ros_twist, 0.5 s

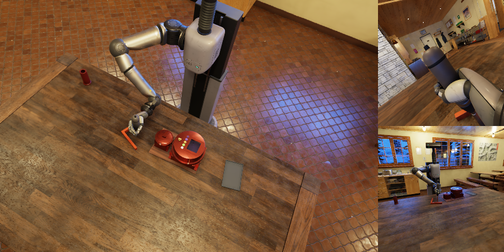R 546 -66 147, 79 59 -19, 60 -80 0, 0, tips 13 41 101, 18 46 104, 3 48 104, -11 44 101. Base. Camera 973 336 1168, -50 -17 -85, -48 87 10

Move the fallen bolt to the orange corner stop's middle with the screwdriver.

twist: {linear: {x: -0.011, y: 0.019, z: 0.000}, angular: {x: 0.00, y: 0.00, z: 0.00}}
gripper: {position: 0.000}
thumb: {thumb_x: 0.000, thumb_y: 0.000, thumb_z: 0.000}
index: {index_x: 0.000, index_y: 0.000, index_z: 0.000}
middle: {middle_x: 0.000, middle_y: 0.000, middle_z: 0.000}
ring: {ring_x: 0.000, ring_y: 0.000, ring_z: 0.000}
cmd_vel: {linear: {x: 0.000, y: 0.000}, angular: {z: 0.000}}
